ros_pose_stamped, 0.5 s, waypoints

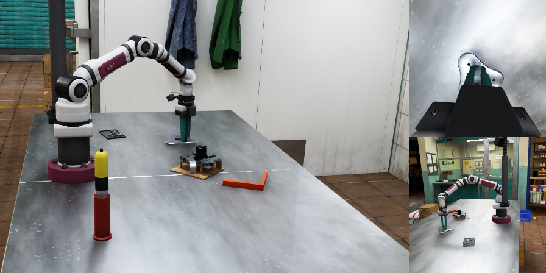R 437 293 788, 1 0 -100, -84 -54 -1, 13. Camera -16 -1705 1391, 25 93 -28, 97 -25 4
pose: {position: {x: 0.4368, y: 0.2926, z: 0.7882}, orientation: {x: -0.878, y: 0.479, z: -0.003, w: 0.001}}
gripper: {position: 0.0130}

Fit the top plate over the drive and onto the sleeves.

pose: {position: {x: 0.4620, y: 0.2514, z: 0.8433}, orientation: {x: -0.975, y: 0.221, z: -0.023, w: 0.021}}
gripper: {position: 0.0000}
